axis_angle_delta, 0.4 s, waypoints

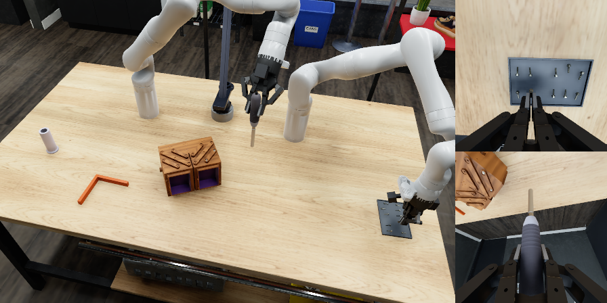R 400 195 386, 63 -14 -76, 23 97 1, 29. L 443 727 50, 0 -4 -100, -100 -8 0, 2. Camera 1250 296 1046, -69 -15 -70, -22 98 1

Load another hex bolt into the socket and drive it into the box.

right position: 0.0 0.0 0.0; gripper: 0.0
left position: -1.3 -15.2 5.5; rotation: -0.99 -0.02 -0.10 26.2; gripper: 0.1
